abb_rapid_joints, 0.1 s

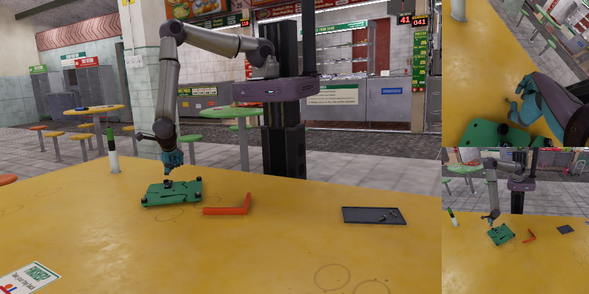R joints 36 75 16 91 115 -58 -3, 384 -255 31, 5 -7 -100, -85 -53 0, 10, tips 18 29 106, 18 65 108, 6 44 74, -10 40 66, -21 39 60. Torso joints 814. Base. Camera 1289 724 421, -77 -60 -22, -60 80 -8
MoveAbsJ [35.5,74.6,16.2,90.6,115.4,-57.6,-2.7], vmax, fine, tool0;
g_MoveTo 9.8;
Set_thumb [17.6,29.4,106.3];
Set_index [17.8,64.7,107.8];
Set_middle [6.4,43.6,74.4];
Set_ring [-9.7,40.2,65.7];
Set_little [-21.3,39.2,59.7];
Set_torso [814.3];
Set_base [0.0,0.0,0.0];

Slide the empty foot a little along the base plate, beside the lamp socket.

MoveAbsJ [36.0,74.3,17.2,89.8,117.3,-58.8,-3.0], vmax, fine, tool0;
g_MoveTo 17.3;
Set_thumb [16.8,24.0,106.3];
Set_index [17.0,69.4,107.7];
Set_middle [6.3,43.7,74.5];
Set_ring [-9.7,39.9,65.2];
Set_little [-21.2,39.3,59.8];
Set_base [0.0,-0.1,0.0];
